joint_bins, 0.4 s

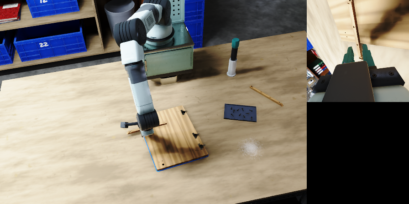R joints 28 67 20 84 -32 69 -89, 404 -188 57, -55 -7 -83, 82 10 -56, 26. Camera 1352 -247 1173, -70 9 -71, 18 98 -6

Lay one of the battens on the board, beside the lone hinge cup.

145 85 125 214 103 7 155 70
